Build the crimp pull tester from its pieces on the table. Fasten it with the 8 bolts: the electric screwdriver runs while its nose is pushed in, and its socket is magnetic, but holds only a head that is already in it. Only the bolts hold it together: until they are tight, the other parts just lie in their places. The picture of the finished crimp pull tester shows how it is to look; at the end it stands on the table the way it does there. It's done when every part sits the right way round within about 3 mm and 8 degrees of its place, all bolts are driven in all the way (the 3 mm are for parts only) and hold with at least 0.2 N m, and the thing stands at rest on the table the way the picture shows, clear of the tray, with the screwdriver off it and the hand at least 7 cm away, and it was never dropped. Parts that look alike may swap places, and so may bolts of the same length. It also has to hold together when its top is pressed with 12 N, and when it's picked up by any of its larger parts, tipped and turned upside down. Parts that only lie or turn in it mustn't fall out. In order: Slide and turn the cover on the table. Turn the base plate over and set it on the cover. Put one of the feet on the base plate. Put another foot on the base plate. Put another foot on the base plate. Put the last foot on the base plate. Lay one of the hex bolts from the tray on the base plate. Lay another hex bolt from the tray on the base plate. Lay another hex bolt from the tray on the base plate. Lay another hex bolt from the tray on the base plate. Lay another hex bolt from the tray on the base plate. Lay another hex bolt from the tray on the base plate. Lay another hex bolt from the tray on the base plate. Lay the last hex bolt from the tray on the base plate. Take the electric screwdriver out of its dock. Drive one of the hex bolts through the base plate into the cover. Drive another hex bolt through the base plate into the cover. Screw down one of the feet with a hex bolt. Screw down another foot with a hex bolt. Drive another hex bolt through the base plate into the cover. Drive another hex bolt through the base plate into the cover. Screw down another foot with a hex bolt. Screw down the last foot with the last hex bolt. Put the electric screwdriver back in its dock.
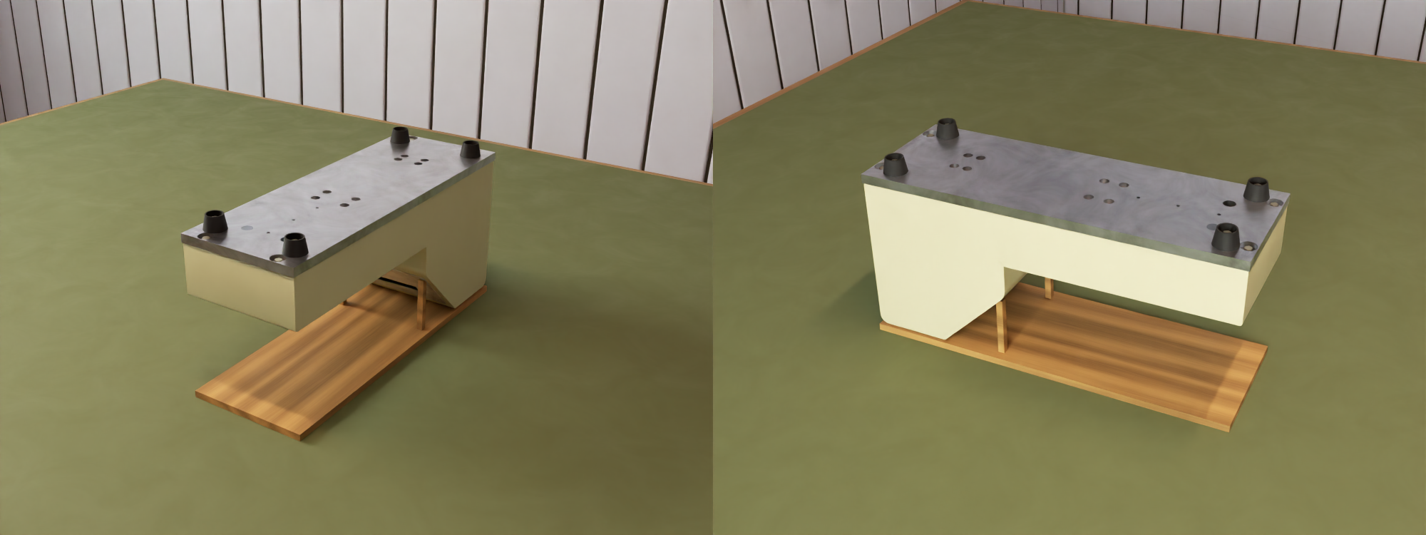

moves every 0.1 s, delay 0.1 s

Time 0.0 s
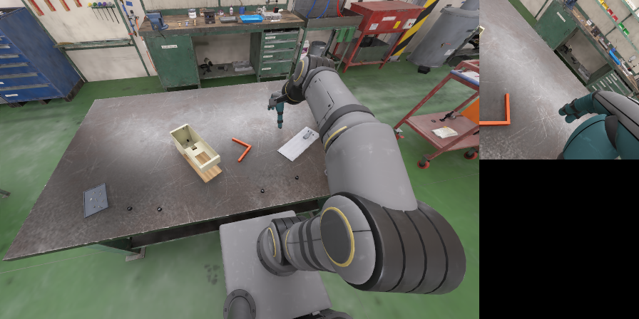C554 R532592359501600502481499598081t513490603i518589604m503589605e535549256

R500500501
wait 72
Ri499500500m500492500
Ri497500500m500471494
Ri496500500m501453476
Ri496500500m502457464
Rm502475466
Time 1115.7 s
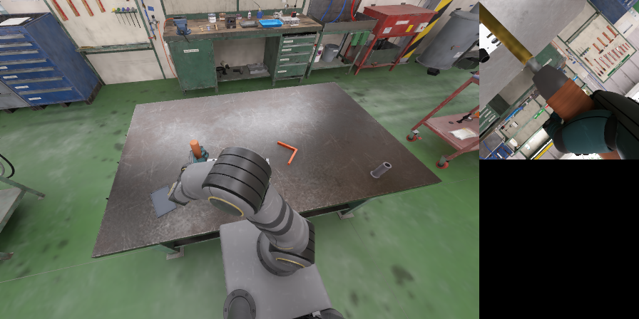C554 R471626355570506571429505570000t530555585i517530560m505529559e500558282

Ri501509487
hold
hold
R501498500
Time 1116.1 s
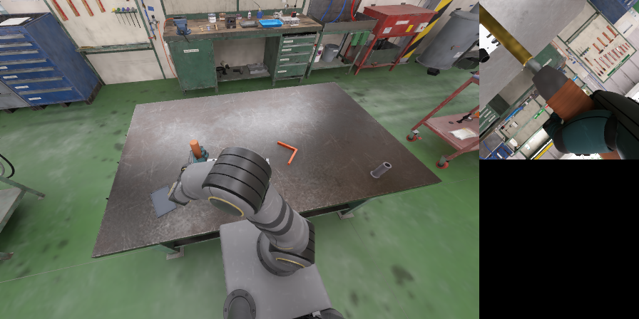C554 R471626355570506571429505570000t530555585i516530560m504529559e500558282

R500493499t498503499m501510488
R497489496498500500500
R490488487494500500500
R481490476490500499500t499503498
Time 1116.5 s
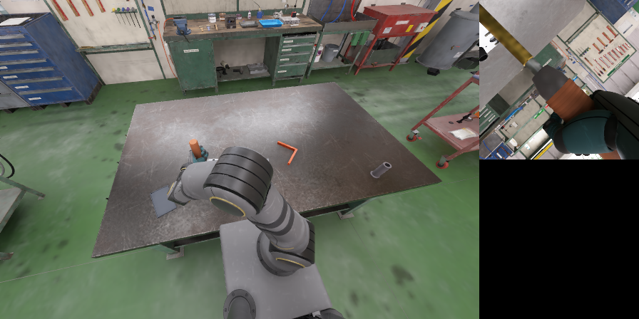C554 R470624354570507571429506570000t530555586i516530560m505529559e501557281

R473492465486500498500i502508487
R471493460485500497500
R474494464487500498500
R481495473490500498500
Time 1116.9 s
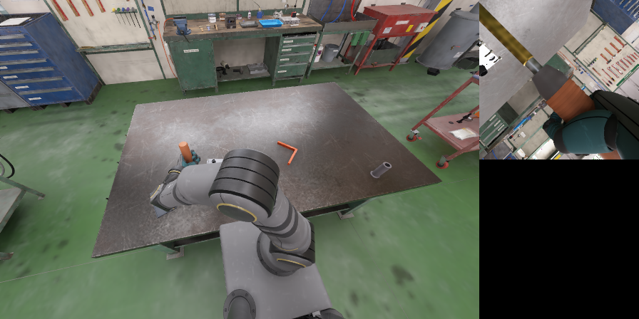C554 R461622343571515569429518568000t530555585i517530560m505529559e503556278

R489496485
R496498494496500500500
hold
R501499500
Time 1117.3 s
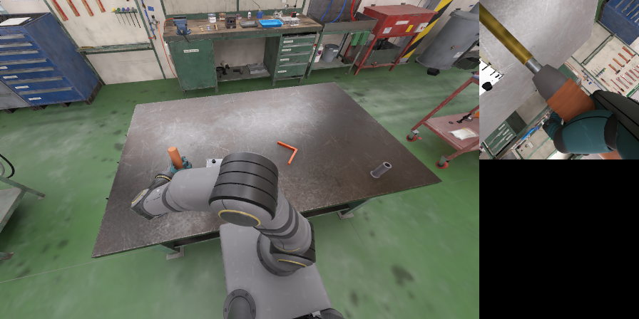C554 R458621338571518568430523567000t530555585i517530560m505529559e503556277

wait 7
Rm499510488
hold
hold
hold
Ri502508486
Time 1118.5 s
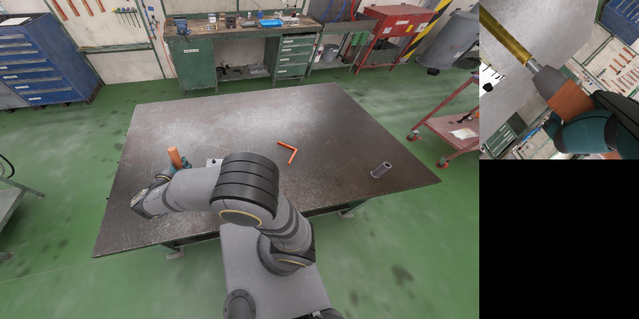C554 R458621338571519568430524567000t530555585i517530560m504529559e503556277

hold
Rm501510488
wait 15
Rm499510488
hold
hold
Ri501508486
hold
hold
hold
Rm501510489
R498500506499498498500
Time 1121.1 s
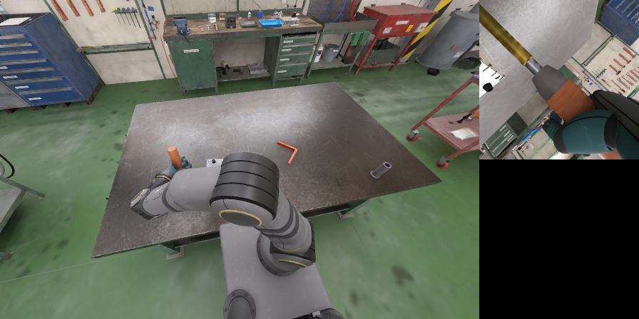C554 R458621338571519568430524567000t530555585i516530560m504529559e503556277

R495500513497494495500
R491501522495490491500
R488502527493486488500m500510488
R487503530492484487500
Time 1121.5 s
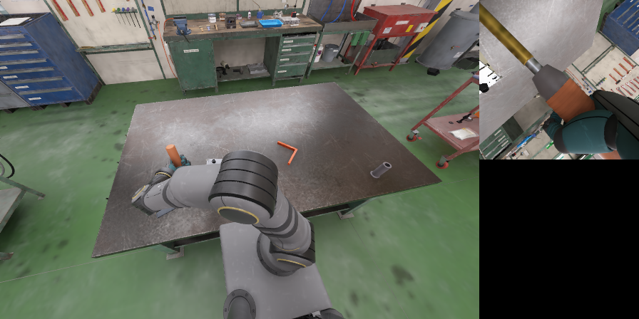C554 R455621342567516572427530561000t530555585i516530560m505529559e502556278

R486504529491483486500
R486505528491483486500
R485507526491483486500
R485508525491483486500
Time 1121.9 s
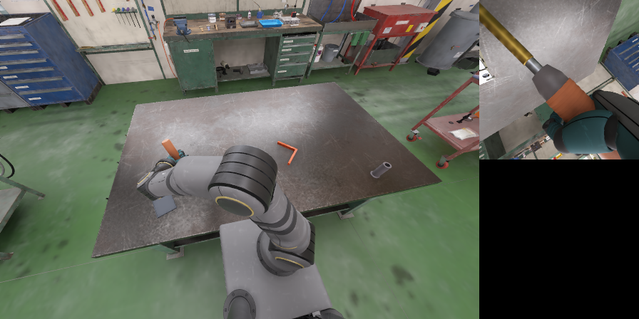C554 R449623353554513583424550542000t530555585i516530560m505529559e502557282

R486509523491483486500i502508487
R487510522491483486500
R487511519491483486500
R487512518492483486500
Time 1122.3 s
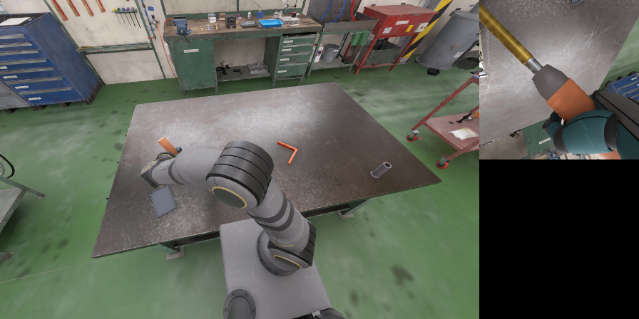C554 R444626360542514590427564525000t530555585i517530560m505529559e501558285

R488512516492483486500
R489514515491483486500
R490515514491483486500
R491517513491483486500
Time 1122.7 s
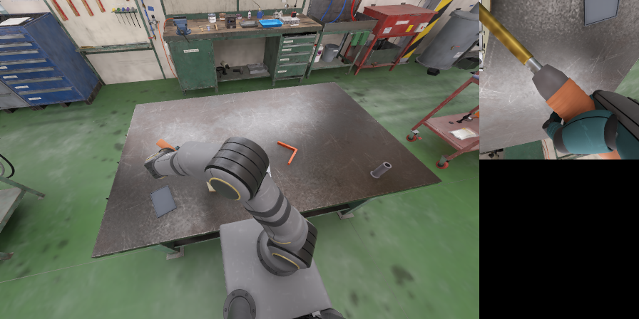C554 R439631365527516595436577505000t530555585i517530560m505529559e500560289

R492517511491483486500
R493518509491483486500
R495518507491483486500
R497518506491483486500
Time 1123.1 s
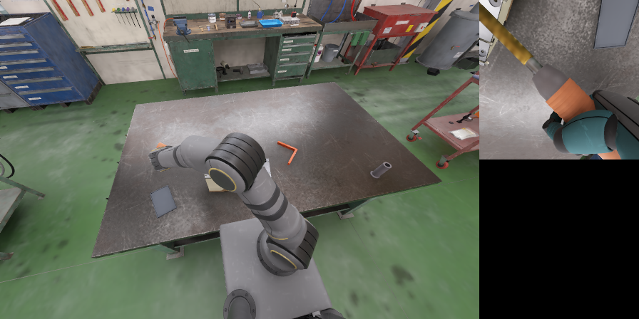C554 R436638369511523597452587485000t530555585i517530560m505529559e499564295

R497518505491483486500
R499516505492485487500m500510487
R499513504493488489500
R501509502495492493500
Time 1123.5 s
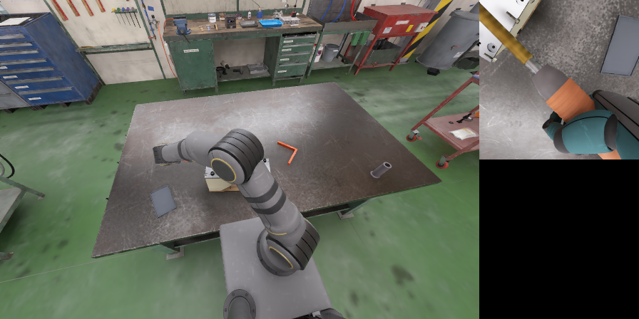C554 R434644370498531595470590470000t530555585i517530560m505529559e499566301

R501505501497495496500
hold
hold
hold
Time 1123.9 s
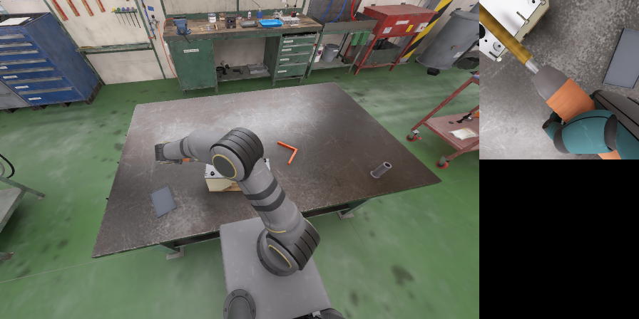C554 R434646371495533594474591467000t530555585i517530560m505529559e499567302

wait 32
R499500501
R494503504
R488507509499501499500
R482511513
R481512514
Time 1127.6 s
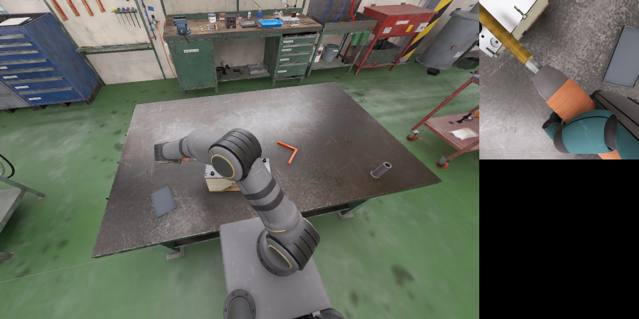C554 R432647372495533594474591467000t530555585i517530560m505529559e498569303

R485513511
R491511506
R497507503
R499503501
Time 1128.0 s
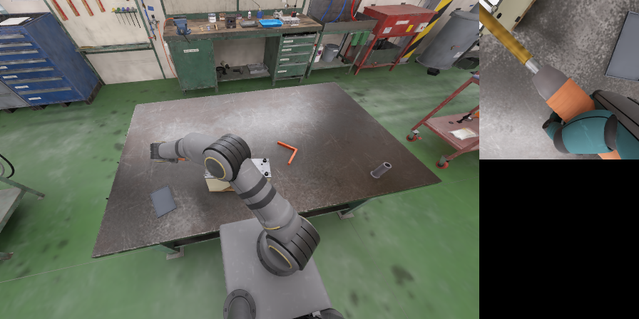C554 R426651376496534594475591467000t530555585i517530560m505529559e493577307

hold
Rm499510488
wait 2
R502500500m500510488
R502501500
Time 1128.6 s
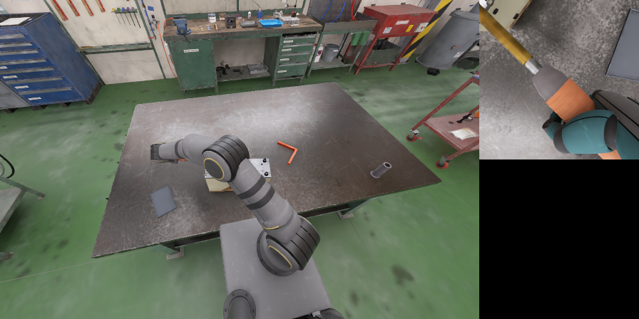C554 R426652376496533594475591467000t530555585i517530560m504529559e493577307

R502502500
R501502500
R501502500
R501502500m501510488
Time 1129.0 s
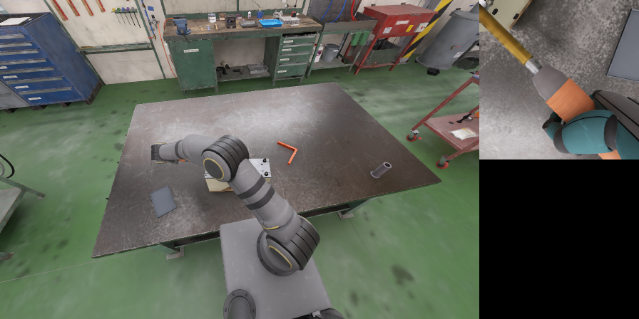C554 R426653376496533594475591467000t530555585i517530560m504529559e493577307

R501502501
R501502501
R501502501
R501502500
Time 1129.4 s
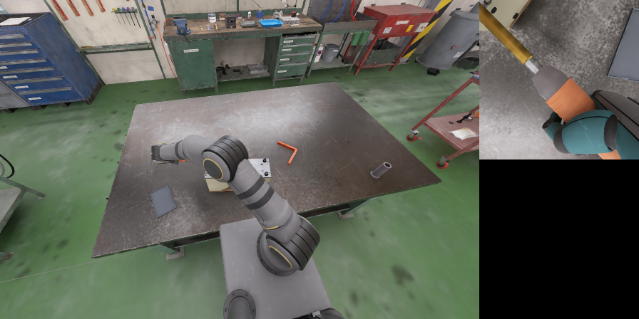C554 R426654376496533594475591467000t530555585i517530560m505529559e492578307

R501502500500500500500
R501498500
Rm500510488
R501497500
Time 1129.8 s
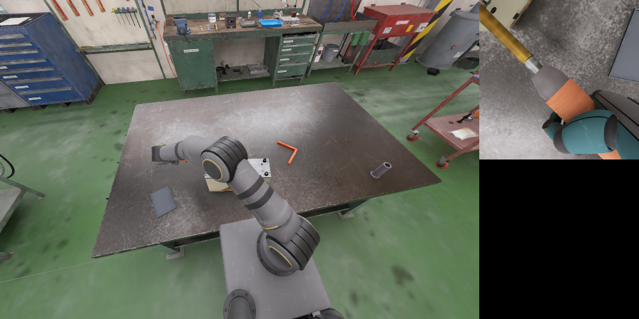C554 R426655376496533594475591467000t530555586i517530560m505529559e492578307

hold
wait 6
R498496500
R495492500
R492492503
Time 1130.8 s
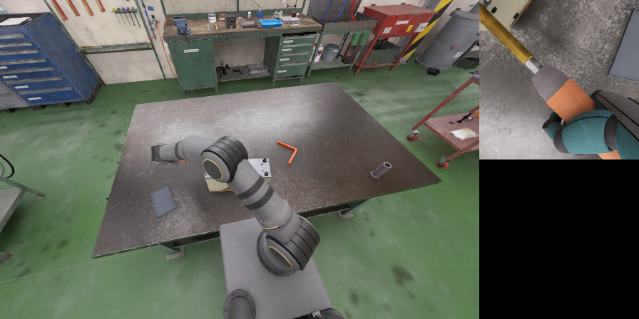C554 R426654376496533594475591467000t530555586i517530560m505529559e492578307

R490495508
R492500512
R495504515
R498503512
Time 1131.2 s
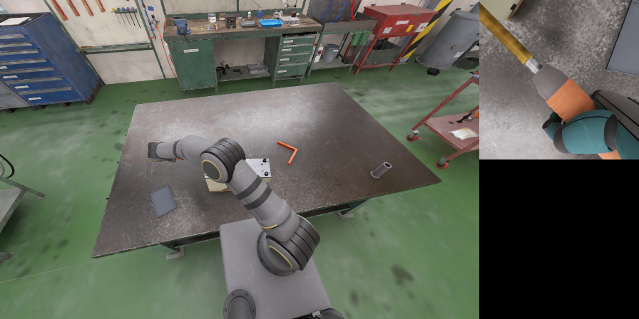C554 R422653379496533594475591467000t530555586i517530560m505529559e490582309

R500502508i501508487
hold
Rt498504498
Rm499510488
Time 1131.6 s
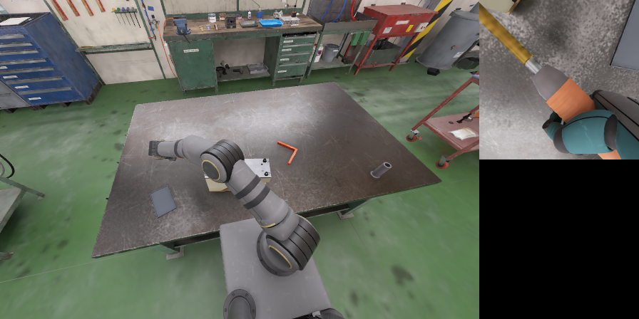C554 R422654381496533594475591467000t530555585i516530560m505529559e490584310

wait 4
Rm501510487
hold
hold
hold
Ri502508487
R502498500
R503498500m500510488
R504498500
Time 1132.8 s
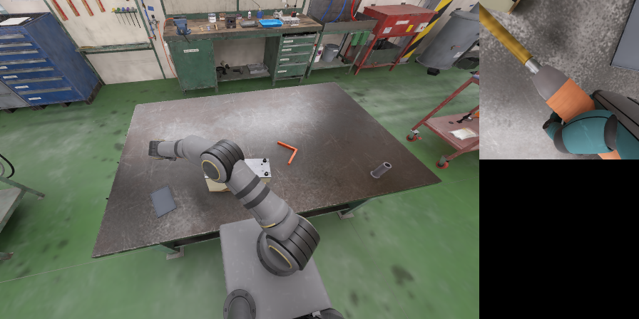C554 R422654381496533594475591467000t530555586i516530560m505529559e490584310

hold
R503499500t499503498
R503500499
R503501499
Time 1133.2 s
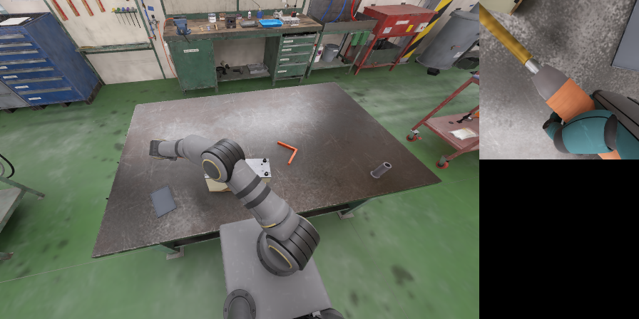C554 R423654381496533594475591467000t530555586i516530560m505529559e491583310

hold
R502501500t498503498
hold
R502501500
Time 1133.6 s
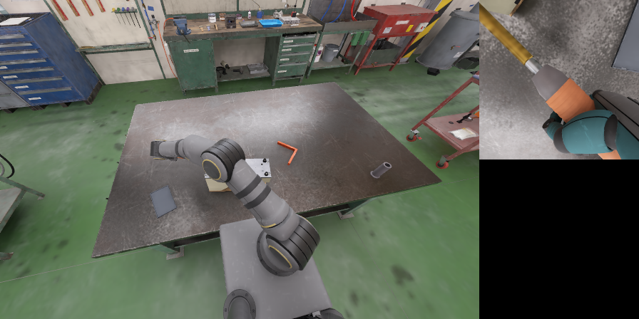C554 R423654381496533594475591467000t530555585i516530560m505529559e491583310

hold
hold
hold
hold
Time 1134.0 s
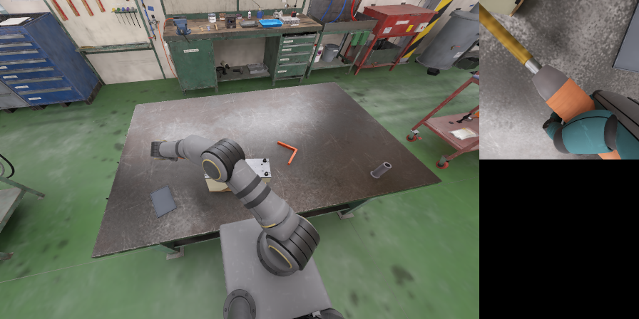C554 R423655381496533594475591467000t530555585i516530560m505529559e491583310

hold
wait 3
R501499500
R500504500500500496500
R499509500500500491500
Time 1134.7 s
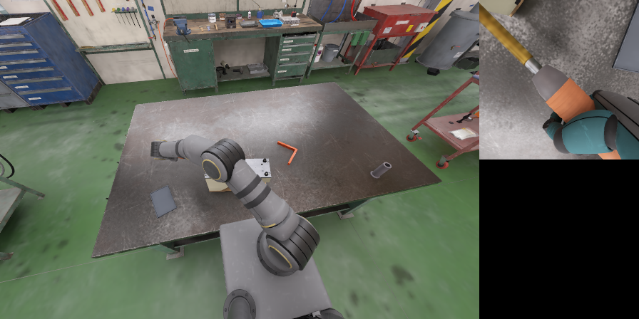C554 R423655381496533594475591467000t530555585i516530560m505529559e490583310

R499515500499500487500
R500517500499500485500
R500518500499500485500
R502517500500500485500
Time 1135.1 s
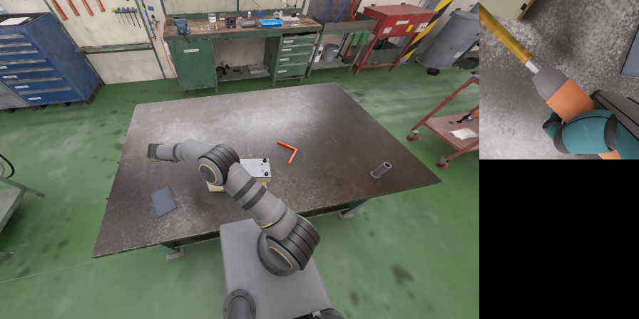C554 R423660381501534594488593467000t530555585i516530560m505529559e486592310

R502512500500500489500
hold
hold
Rt499503499
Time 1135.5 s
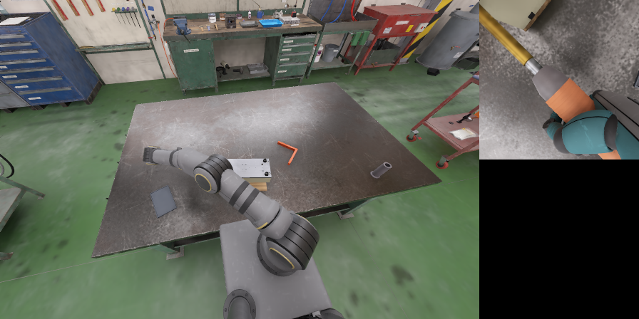C554 R423664381505533594499594467000t530555585i516530560m505529559e483599309

R502499500500499500500
hold
hold
hold
hold
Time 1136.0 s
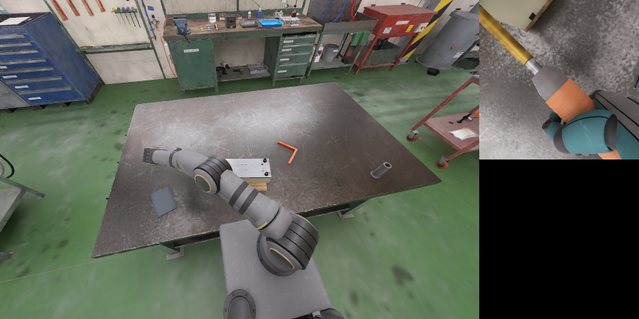C554 R423664381505533594499594467000t530555586i516530560m504529559e483599309

hold
R502497501503500500500
R502494502511500500500i502508487
R502492502519501500500
R502490501524501501500
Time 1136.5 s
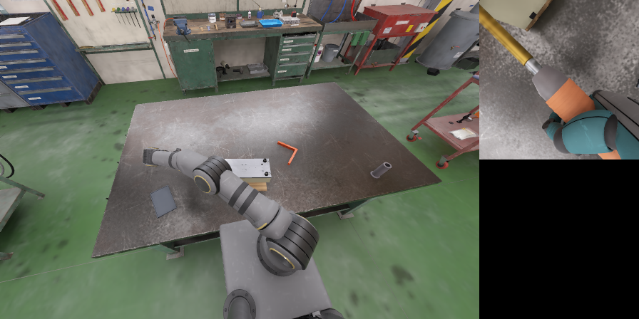C554 R423664381506530595500595470000t530555586i516530560m505529559e482599308

R502490500525501501500
R502490500526501501500t498504497
R501490500526501500500
R501490499526501500500
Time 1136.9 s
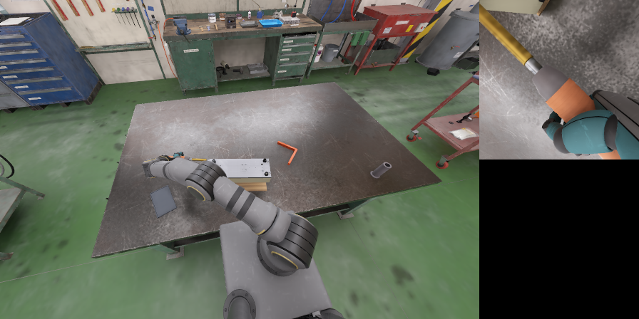C554 R423660382508503600499600497000t530555586i517530560m505529559e478598302

R501490498526501500500
R502490497526501500500
R502492497522501500500
R502494498
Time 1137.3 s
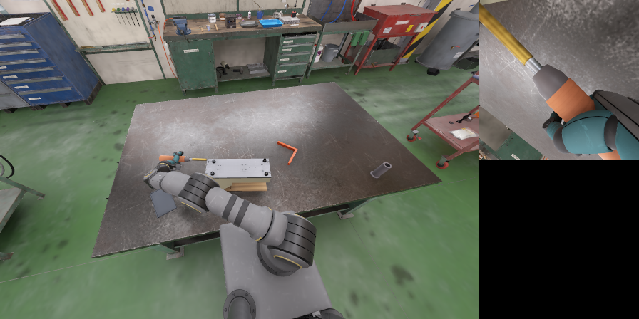C554 R423656381509474596499596527000t530555585i517530560m505529559e474603296

R502496499
R503498500502500501500
hold
R502499500500500500500t498503499
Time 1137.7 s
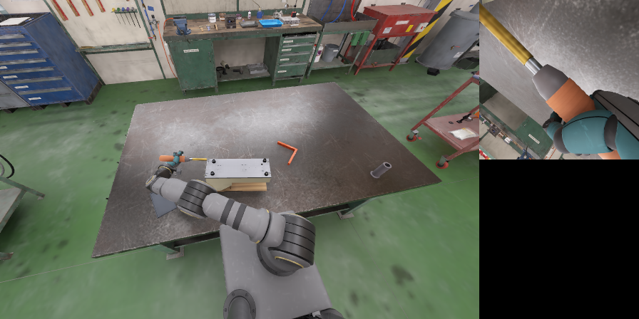C554 R424655380509462592500592538000t530555585i517530560m505529559e473606294

hold
hold
hold
hold
Re497503491
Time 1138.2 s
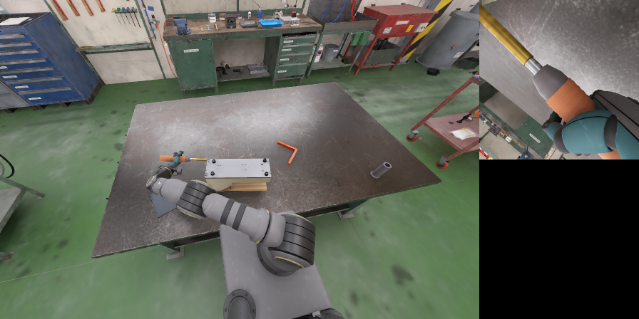C554 R424655380510462592500592539000t530555586i517530560m505529559e473606294

hold
hold
Rt498503498
hold
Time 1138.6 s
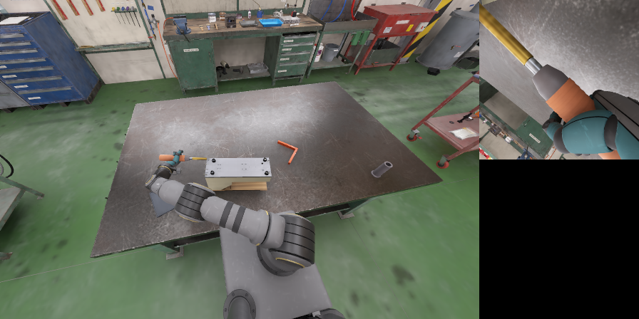C554 R422653374510462592500592539000t530555586i517530560m505529559e470605286

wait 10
Rm501511489
hold
hold
Rt499503498
Rm500510488
hold
hold
hold
hold
hold
Ri501508487m500510488
hold
hold
hold
hold
hold
hold
Rt498503499
R500493500
R498482500499500501500
R497470498499500505500
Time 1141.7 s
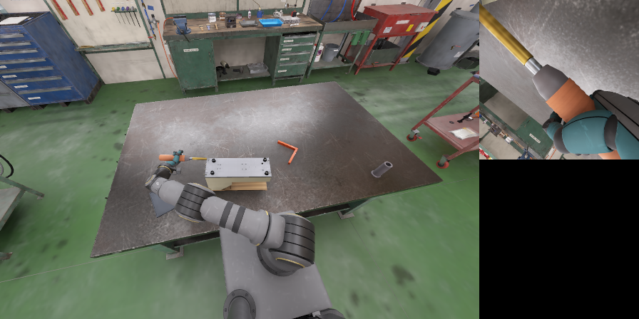C554 R422653374510462592500592539000t530555586i516530560m505529559e470604285

R498464494499501511500
R501463490498502517500
R506466488498503521500
R510469487497503522500
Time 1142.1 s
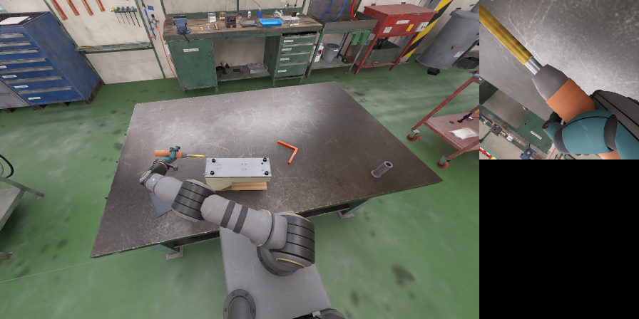C554 R422643373514463592491592538000t530555586i516530560m505529559e471597284

R513472487497503523500
R515474487497503523500t498503498m499510488
R517475488497503523500
R519477488497504523500
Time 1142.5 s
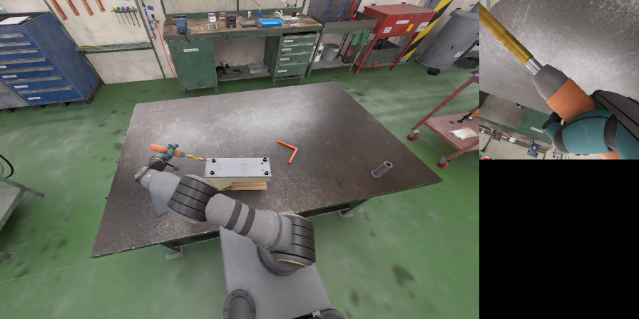C554 R425634369525471592469588536000t530555586i516530560m505529559e475584279

R521478488497504523500
R522479487498504524500
R524480487498503524500m501510487
R525482487497503523500t499503498i502508487
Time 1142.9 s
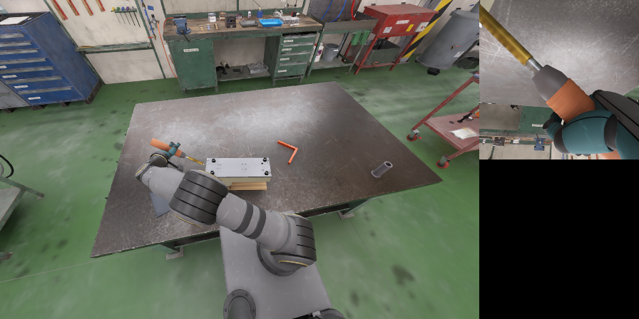C554 R432627364535481592449578536000t530555586i516530560m504529559e481573275

R526484487497503523500
R527486487497504523500
R528487487497504523500
R528489487497504523500
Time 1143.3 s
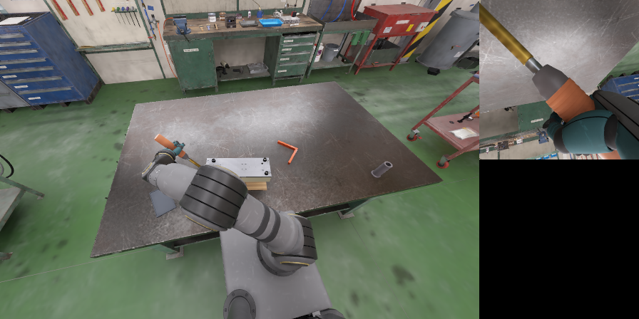C554 R440622360541493591431563536000t530555585i517530560m505529559e490563271

R529491487497503523500
R529493487497503523500
R529495487497503523500
R527497488498503521500
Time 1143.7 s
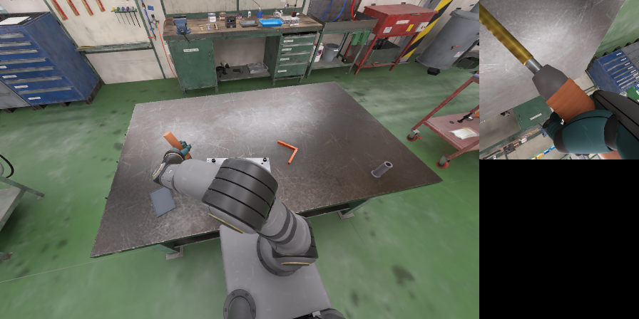C554 R450620355544507590418544537000t530555585i517530560m505529559e500556269

R523498490498503518500m500510488
R516499493498502513500
R509499496
R504499498499501503500
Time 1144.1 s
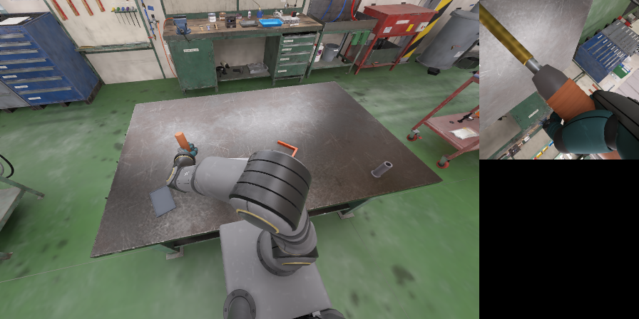C554 R457620351544518588412526539000t530555585i517530560m505529559e509552268

hold
hold
hold
hold
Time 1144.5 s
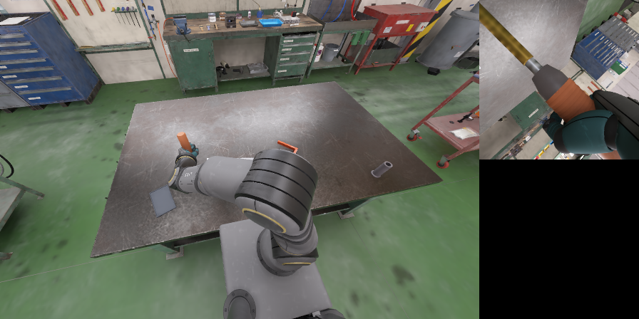C554 R458620351544519588411524539000t530555585i517530560m505529559e510551268

hold
hold
hold
hold
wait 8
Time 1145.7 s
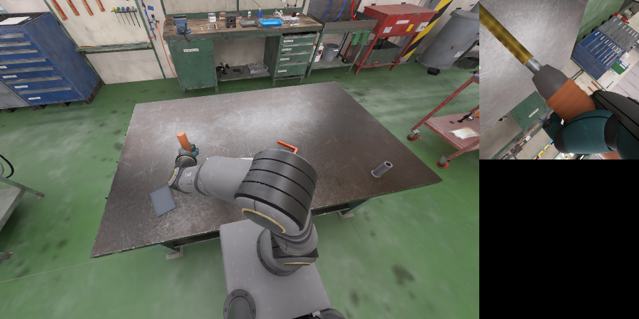C554 R458620351544519588411524539000t530555585i517530560m505529559e510551268

hold
hold
hold
hold
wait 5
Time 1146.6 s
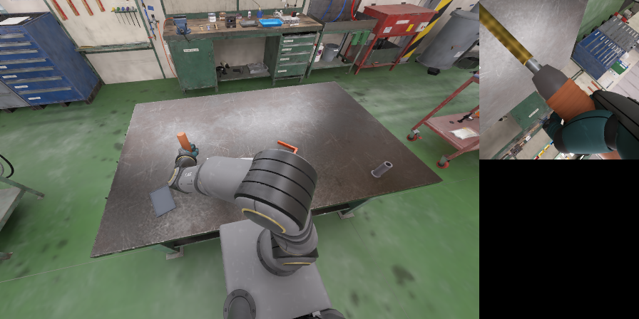C554 R458620351544519588411524539000t530554586i517530560m505529559e510551268

Rt498502499
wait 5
Rt499503499
hold
R502499505
R503499515
R505500527t498504498
R507500537
R508501542
